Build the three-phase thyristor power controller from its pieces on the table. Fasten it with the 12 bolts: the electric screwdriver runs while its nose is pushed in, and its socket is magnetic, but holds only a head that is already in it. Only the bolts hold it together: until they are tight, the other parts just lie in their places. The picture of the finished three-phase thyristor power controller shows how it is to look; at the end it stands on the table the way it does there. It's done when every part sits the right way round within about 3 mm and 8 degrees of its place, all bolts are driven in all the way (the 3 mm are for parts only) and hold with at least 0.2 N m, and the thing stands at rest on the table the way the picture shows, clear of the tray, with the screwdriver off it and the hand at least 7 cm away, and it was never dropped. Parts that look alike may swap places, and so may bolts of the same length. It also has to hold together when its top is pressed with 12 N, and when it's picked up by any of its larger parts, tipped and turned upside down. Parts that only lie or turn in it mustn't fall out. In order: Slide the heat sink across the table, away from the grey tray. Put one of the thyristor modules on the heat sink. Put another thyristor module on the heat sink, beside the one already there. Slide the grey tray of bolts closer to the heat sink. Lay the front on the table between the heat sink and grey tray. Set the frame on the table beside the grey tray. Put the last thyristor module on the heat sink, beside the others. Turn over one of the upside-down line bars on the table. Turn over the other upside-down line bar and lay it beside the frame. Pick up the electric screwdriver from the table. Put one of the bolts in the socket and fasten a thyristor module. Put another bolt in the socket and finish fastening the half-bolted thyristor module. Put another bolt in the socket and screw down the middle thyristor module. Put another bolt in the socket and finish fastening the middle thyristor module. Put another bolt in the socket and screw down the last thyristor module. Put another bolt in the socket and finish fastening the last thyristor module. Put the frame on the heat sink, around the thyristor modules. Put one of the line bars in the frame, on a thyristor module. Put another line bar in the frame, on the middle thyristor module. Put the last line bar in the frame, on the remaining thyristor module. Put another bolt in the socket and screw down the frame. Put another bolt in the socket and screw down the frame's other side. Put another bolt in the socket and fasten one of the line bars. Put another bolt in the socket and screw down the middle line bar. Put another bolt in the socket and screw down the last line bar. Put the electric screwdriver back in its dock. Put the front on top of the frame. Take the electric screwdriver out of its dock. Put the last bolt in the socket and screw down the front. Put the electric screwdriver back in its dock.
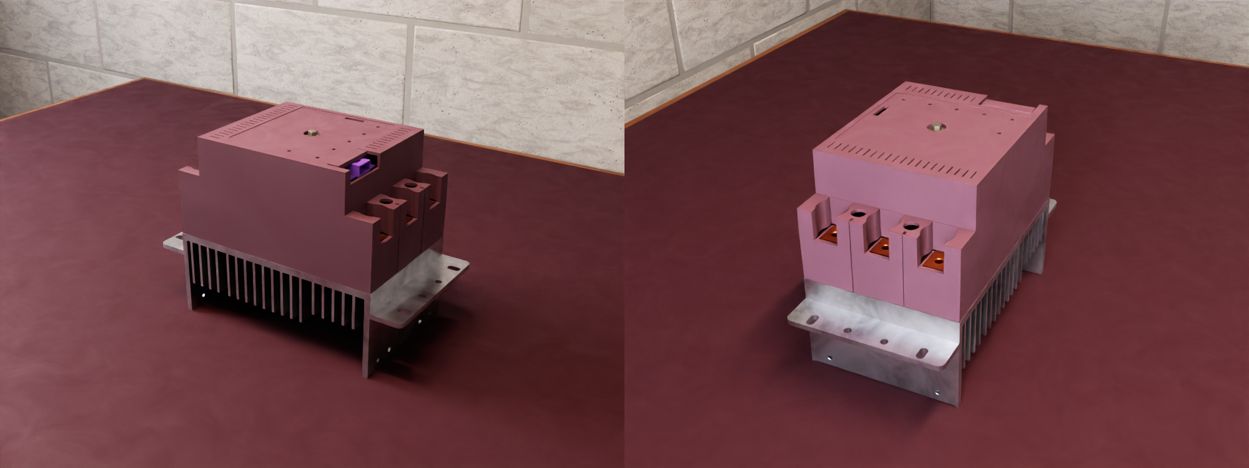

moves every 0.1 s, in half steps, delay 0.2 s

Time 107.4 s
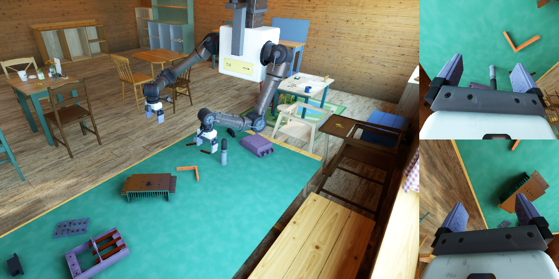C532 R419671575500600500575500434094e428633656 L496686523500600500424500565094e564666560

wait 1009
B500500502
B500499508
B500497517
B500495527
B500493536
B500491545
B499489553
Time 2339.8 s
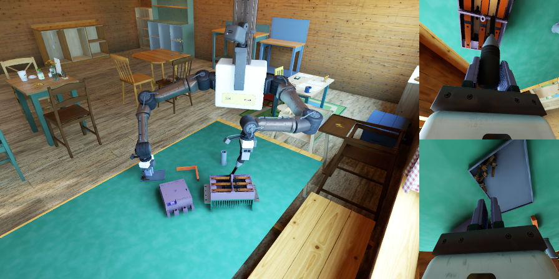C532 R410744539508600499522499597010e403654608 L543684502496600500497499600036e624644521

hold
hold
hold
hold
hold
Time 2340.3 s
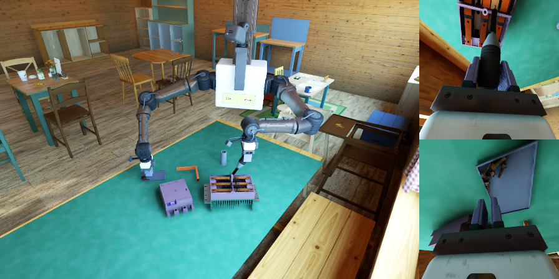C532 R409744538506600500504500600010e403654607 L546686501499600501496499600037e625645521

hold
hold
hold
hold
hold
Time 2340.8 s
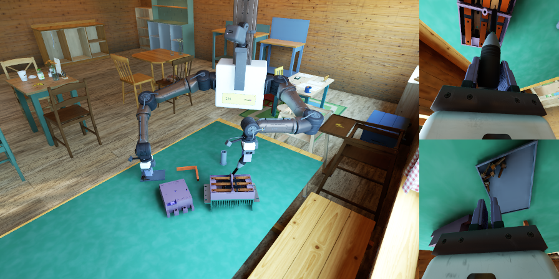C532 R410744538506600500504500600010e403654607 L546686501499600501496499600037e625645521

hold
hold
hold
hold
hold
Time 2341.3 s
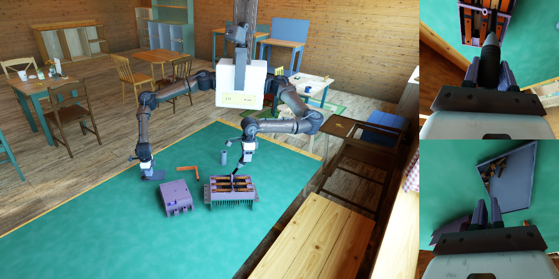C532 R410744538506600500504500600010e403654608 L545686501499600501496499600037e625645521

hold
hold
hold
hold
hold
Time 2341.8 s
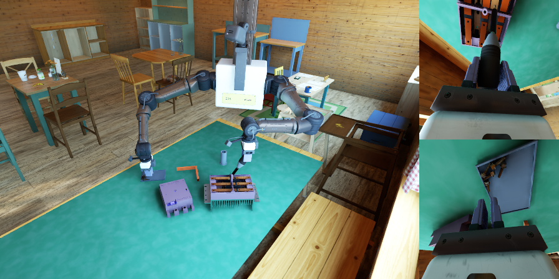C532 R410744538506600500504500600010e403654608 L546686501499600501496499600037e625645521

hold
hold
hold
hold
hold
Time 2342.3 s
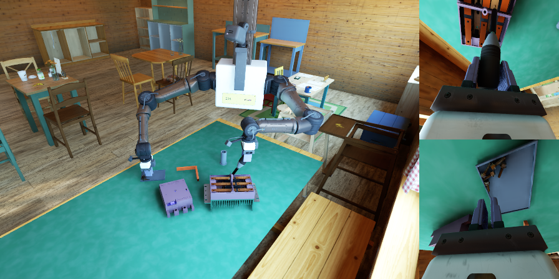C532 R410744538506600500504500600010e403654608 L545686501499600501496499600037e625645521

hold
hold
hold
hold
hold
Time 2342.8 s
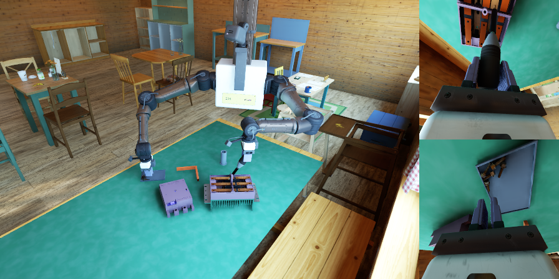C532 R410744538506600500504500600010e403654608 L545686501499600501496499600037e625645521

hold
hold
hold
hold
hold
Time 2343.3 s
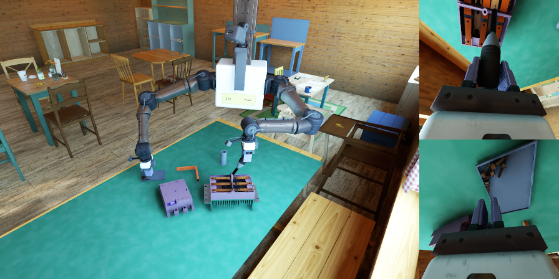C532 R410744538506600500504500600010e403654608 L545686501499600501496499600037e625645521

hold
hold
hold
hold
hold
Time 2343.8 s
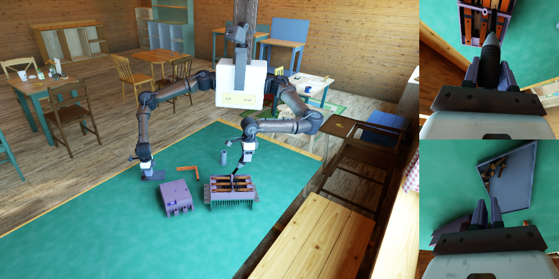C532 R410744538506600500504500600010e403654608 L545686501499600501496499600037e625645521

hold
hold
hold
hold
hold
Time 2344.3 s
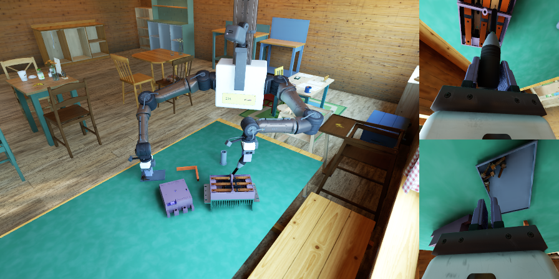C532 R410744538506600500504500600010e403654608 L545686501499600501496499600037e625645521

hold
hold
hold
hold
hold
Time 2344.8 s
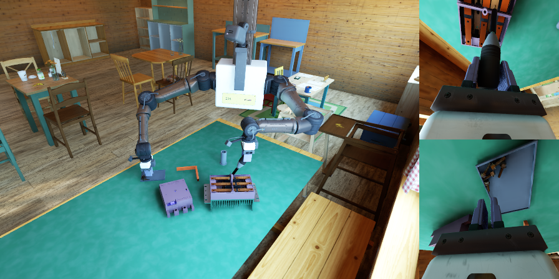C532 R410744538506600500504500600010e403654608 L545686501499600501496499600037e625645521

hold
hold
hold
hold
hold
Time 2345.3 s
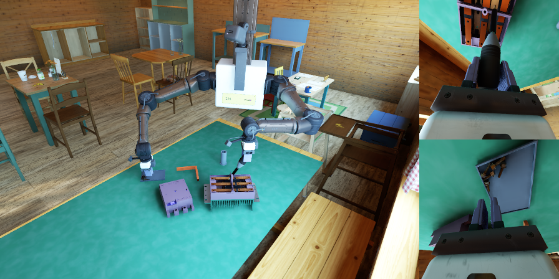C532 R410744538506600500504500600010e403654608 L545686501499600501496499600037e625645521

hold
hold
hold
hold
hold
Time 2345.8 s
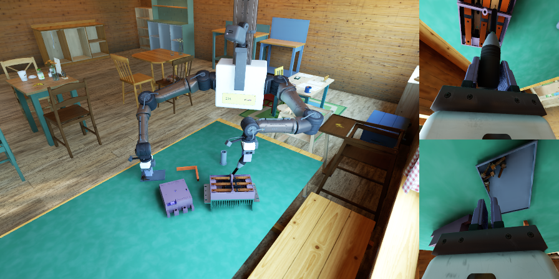C532 R410744538506600500504500600010e403654608 L545686501499600501496499600037e625645521

hold
hold
hold
hold
hold
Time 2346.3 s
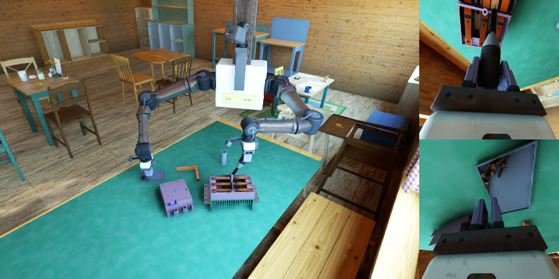C532 R410744538506600500504500600010e403654608 L545686501499600501496499600037e625645521

hold
hold
hold
hold
hold
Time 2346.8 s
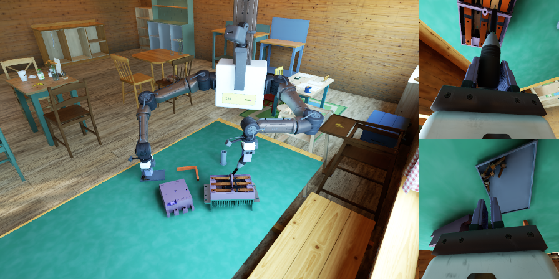C532 R410744538506600500504500600010e403654608 L545686501499600501496499600037e625645521

hold
hold
hold
hold
hold
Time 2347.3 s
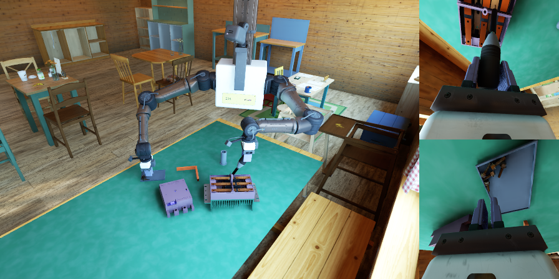C532 R410744538506600500504500600010e403654608 L545686501499600501496499600037e625645521

hold
hold
hold
hold
hold
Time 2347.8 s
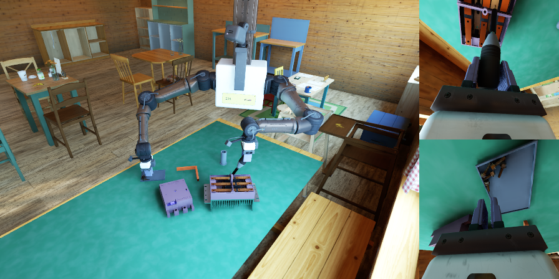C532 R410744538506600500504500600010e403654608 L545686501499600501496499600037e625645521

hold
hold
hold
hold
hold
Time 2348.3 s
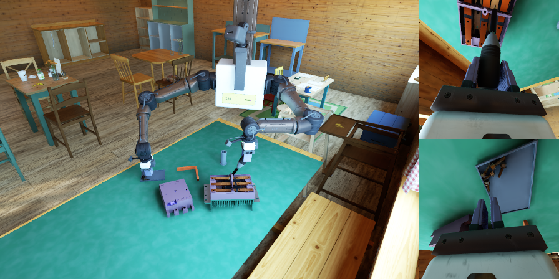C532 R410744538506600500504500600010e403654608 L545686501499600501496499600037e625645521

hold
hold
hold
hold
hold
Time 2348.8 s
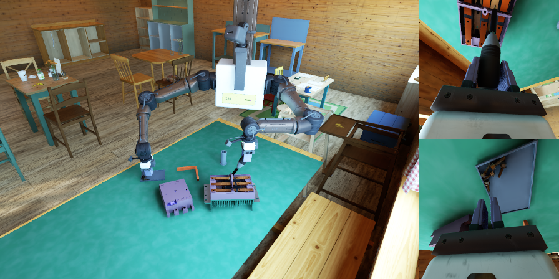C532 R410744538506600500504500600010e403654608 L545686501499600501496499600037e625645521

hold
hold
hold
hold
hold
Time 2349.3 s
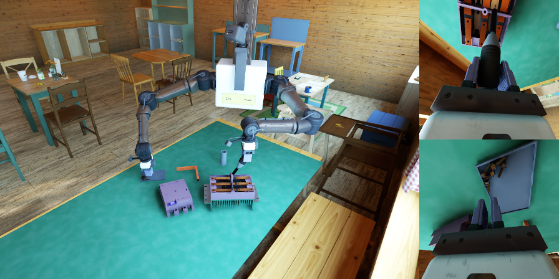C532 R410744538506600500504500600010e403654608 L545686501499600501496499600037e625645521

hold
hold
hold
hold
hold
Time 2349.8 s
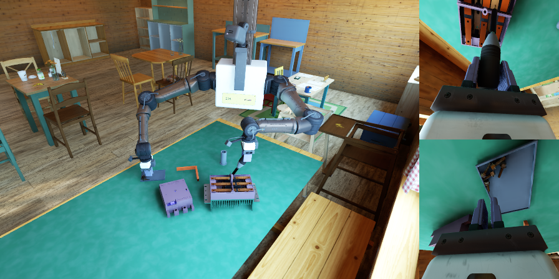C532 R410744538506600500504500600010e403654608 L545686501499600501496499600037e625645521

hold
hold
hold
hold
hold
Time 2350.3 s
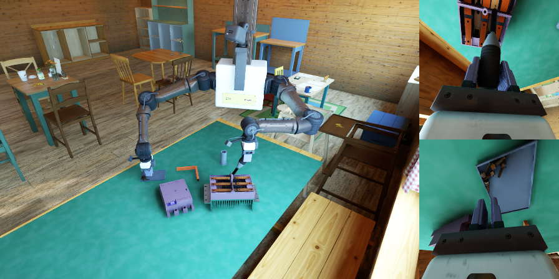C532 R410744538506600500504500600010e403654608 L546686501499600501496499600037e625645521

hold
hold
hold
hold
hold
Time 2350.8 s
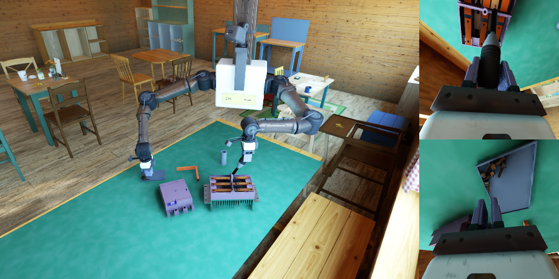C532 R410744538506600500504500600010e403654608 L545686501499600501496499600037e625645521

hold
hold
hold
hold
hold
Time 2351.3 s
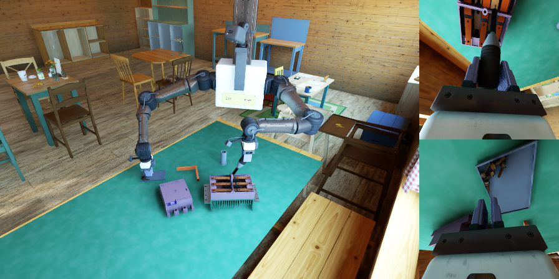C532 R410744538506600500504500600010e403654608 L545686501499600501496499600037e625645521

hold
hold
hold
hold
hold
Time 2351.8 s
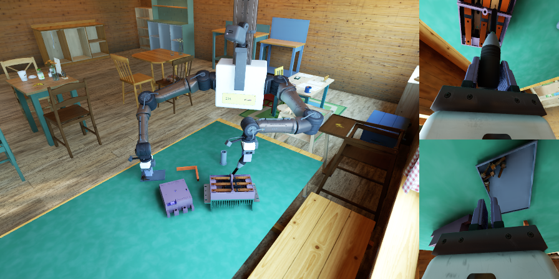C532 R410744538506600500504500600010e403654608 L545686501499600501496499600037e625645521

hold
hold
hold
hold
hold
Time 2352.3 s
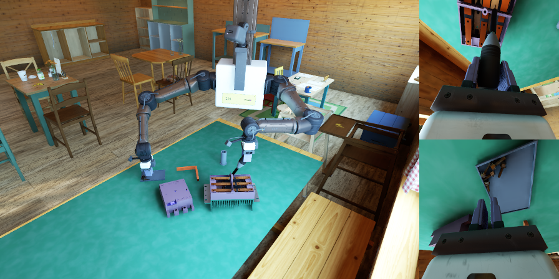C532 R410744538506600500504500600010e403654608 L546686501499600501496499600037e625645521

hold
hold
hold
hold
hold
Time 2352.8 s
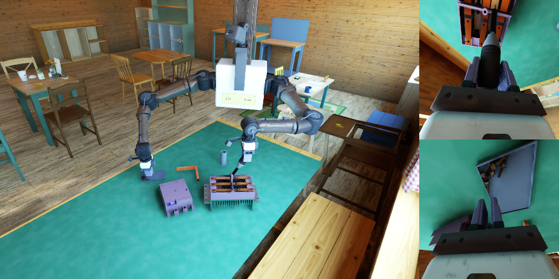C532 R410744538506600500504500600010e403654608 L545686501499600501496499600037e625645521

hold
hold
hold
hold
hold
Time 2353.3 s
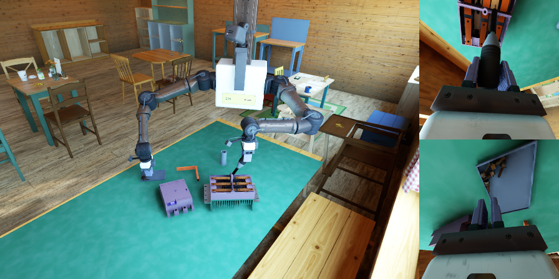C532 R410744538506600500504500600010e403654608 L545686501499600501496499600037e625645521

hold
hold
hold
hold
hold
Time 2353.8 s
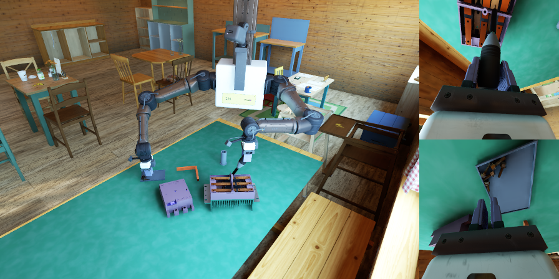C532 R410744538506600500504500600010e403654608 L545686501499600501496499600037e625645521

hold
hold
hold
hold
hold
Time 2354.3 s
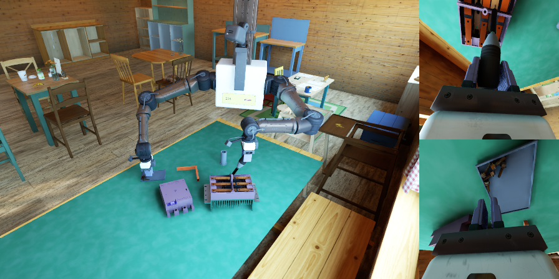C532 R410744538506600500504500600010e403654608 L546686501499600501496499600037e625645521

hold
hold
hold
hold
hold
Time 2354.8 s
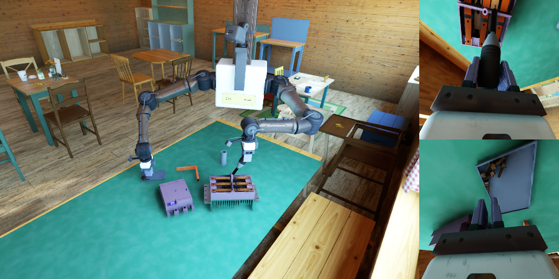C532 R410744538506600500504500600010e403654608 L545686501499600501496499600037e625645521

hold
hold
hold
hold
hold
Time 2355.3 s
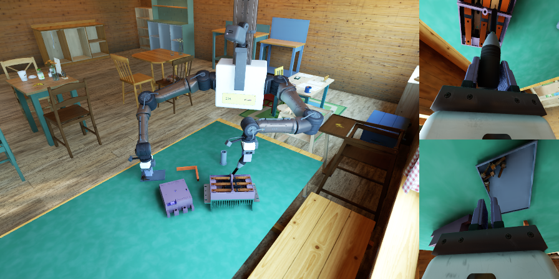C532 R410744538506600500504500600010e403654608 L545686501499600501496499600037e625645521

hold
hold
hold
hold
hold
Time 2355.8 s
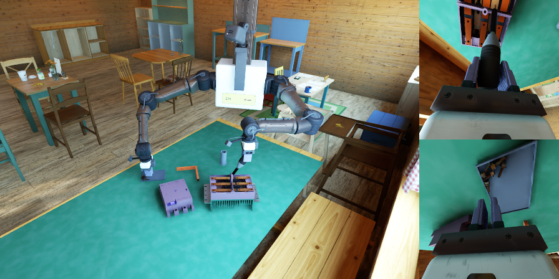C532 R410744538506600500504500600010e403654608 L545686501499600501496499600037e625645521

hold
hold
hold
hold
hold
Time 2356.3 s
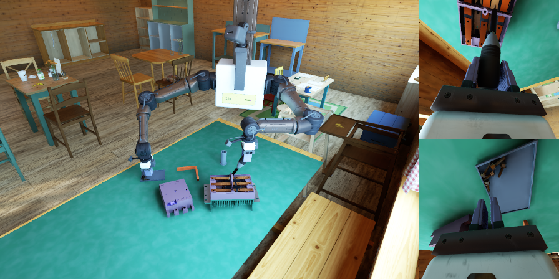C532 R410744538506600500504500600010e403654608 L546686501499600501496499600037e625645521

hold
hold
hold
hold
hold
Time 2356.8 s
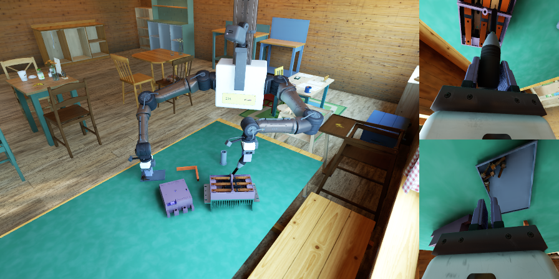C532 R410744538506600500504500600010e403654608 L546686501499600501496499600037e625645521

hold
hold
hold
hold
hold
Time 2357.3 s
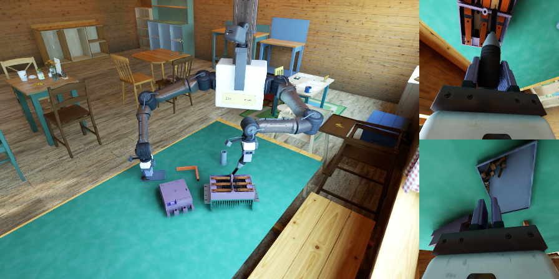C532 R410744538506600500504500600010e403654608 L546686501499600501496499600037e625645521

hold
hold
hold
hold
hold
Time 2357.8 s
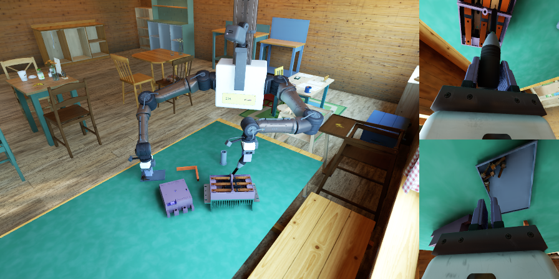C532 R410744538506600500504500600010e403654608 L545686501499600501496499600037e625645521

hold
hold
hold
hold
hold
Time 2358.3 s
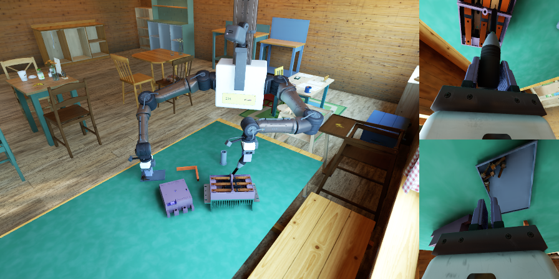C532 R410744538506600500504500600010e403654608 L545686501499600501496499600037e625645521

hold
hold
hold
hold
hold
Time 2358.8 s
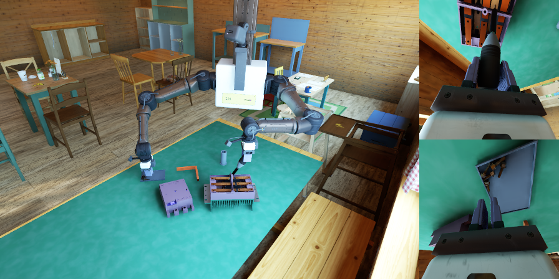C532 R410744538506600500504500600010e403654608 L546686501499600501496499600037e625645521

hold
hold
hold
hold
hold
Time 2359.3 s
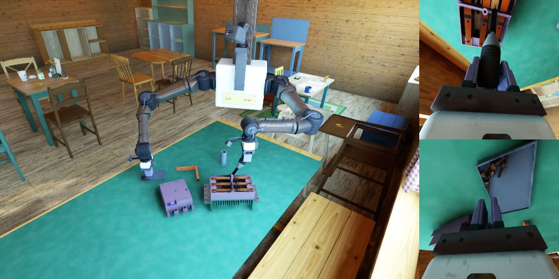C532 R410744538506600500504500600010e403654608 L545686501499600501496499600037e625645521

hold
hold
hold
hold
hold
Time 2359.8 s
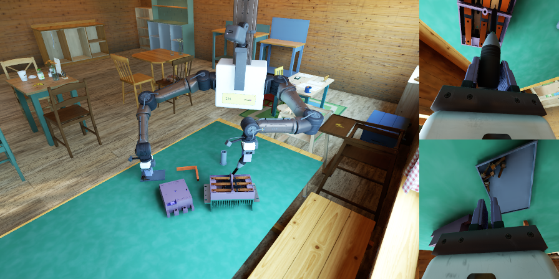C532 R410744538506600500504500600010e403654608 L545686501499600501496499600037e625645521

hold
hold
L494516501
L496506502
L496498502
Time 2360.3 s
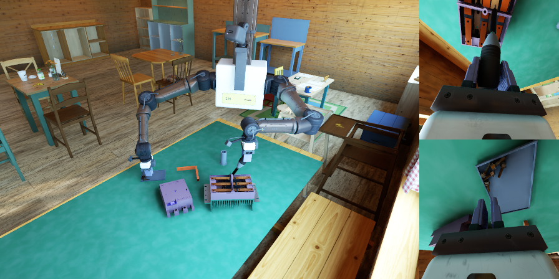C532 R410744538506600500504500600010e403654608 L545686501499600501496499600037e625645521

L497488500
L497476500
L498460499e498474496
L500448497
L503446497
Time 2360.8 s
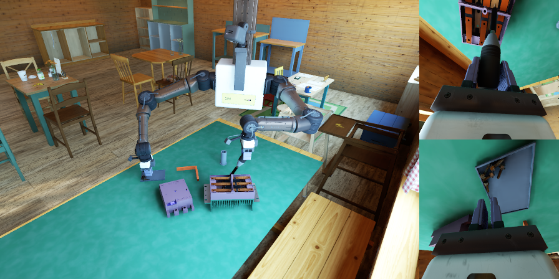C532 R409744538506600500504500600010e403654608 L545683501501600500496500600037e624643521

L500448500
L497446500
L497458500
L498478499
hold
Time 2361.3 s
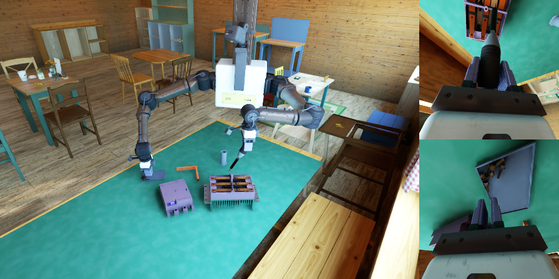C532 R409744538506600500504500600010e403654608 L545669501501600500496500600037e624636520

hold
hold
hold
hold
hold
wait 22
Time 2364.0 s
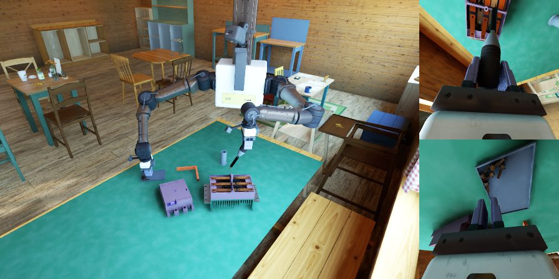C532 R409744538506600500504500600010e403654608 L545668501501600500496500600037e623635520

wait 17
R501500498500500500540
R512488495498500496540 L500486500
R529472490496500486540e493486505 L502472501501500498500
R546454486492500475540 L486472504498502499500e487480497
R562440481490500468540 L462488508496504502500
R573432480488498464532 L442510514495506503500
R576434480489498463500 L429534519493506505500
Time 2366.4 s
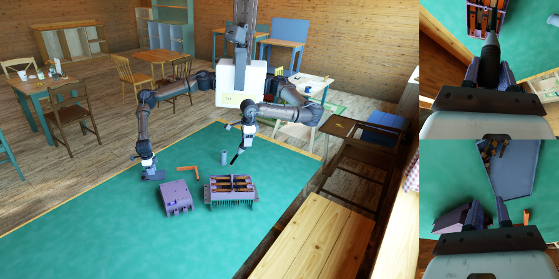C532 R416737536518598496504504600032e402652608 L543664502501600499497501600037e622633519

R578434479489500463500 L421542520491506505500
R577434476488500461500 L415544521489508504500
R574434476487498463500 L414544522491508505500
R572432476487498463500 L414546525491508505500e429518501
R572430476488500461500e498504499 L416544524492508504500
